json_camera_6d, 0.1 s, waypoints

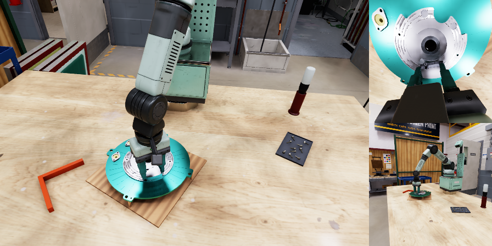R -93 135 675, -3 79 62, 88 -27 39, 44. Camera 600, 3 -78 -62
{"arm": {"position": [-0.093, 0.135, 0.675], "rotation": [-0.478, -0.554, 0.681, 0.878, -0.274, 0.393], "gripper": 0.044}}

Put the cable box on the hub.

{"arm": {"position": [-0.093, 0.135, 0.675], "rotation": [-0.470, -0.563, 0.680, 0.882, -0.273, 0.384], "gripper": 0.059}}
